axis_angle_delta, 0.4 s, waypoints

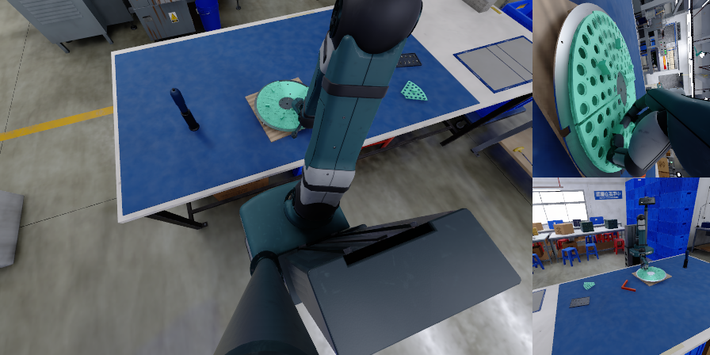R 468 -189 34, 18 -53 -83, 98 19 9, 5, tips 18 33 106, 18 61 107, 7 45 62. Base. Camera -7 155 676, 34 -12 -93, -33 -95 0

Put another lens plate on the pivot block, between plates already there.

position: 0.0 -0.1 0.0; rotation: 0.88 0.04 -0.47 1.6; gripper: 0.0; thumb: 0.1 0.5 -0.2; index: 0.0 -0.4 -0.2; middle: 0.0 -0.1 0.1
base: 0.0 0.0 0.0
